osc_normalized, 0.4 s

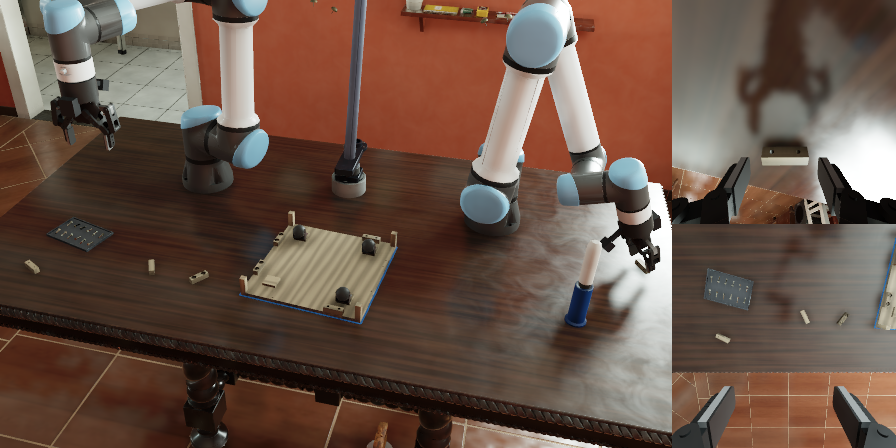R 538 -455 367, 0 0 -100, 0 100 0, 85. L 187 791 39, -20 34 -92, -87 -49 0, 62. Camera 1724 401 1075, -80 -20 -56, -25 97 1

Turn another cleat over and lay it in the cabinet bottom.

[0.000, -0.001, 0.000, 0.000, 0.000, 0.000, -1.00, -0.019, 0.026, 0.027, -0.384, -0.213, 0.002, -0.46]
